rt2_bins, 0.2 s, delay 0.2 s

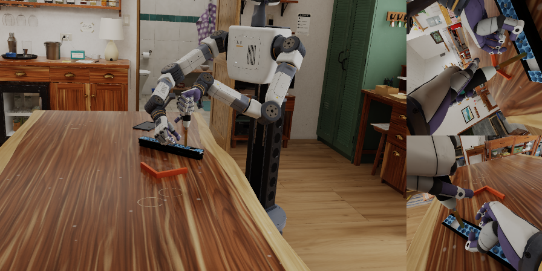R 648 64 54, -33 63 -70, 89 46 -1, 21, tips 17 22 106, 17 72 108, 6 44 75, -10 40 66, -21 39 59. L 659 139 188, 47 78 -41, -83 55 11, 0, tips 66 -96 78, 21 -32 80, 6 -27 64, -11 -25 55, -27 -28 48. Base. Camera 1831 1252 574, -72 -64 -28, -67 74 5

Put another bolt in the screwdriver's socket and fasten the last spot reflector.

0 128 128 128 128 128 128 198 128 128 128 128 128 128 128 128 128 128 128 128 128 128 128 126 128 128 128 128 128 255 128 128 128 128 128 128 128 128 128 128 128 128 128 128 128 128 128 128
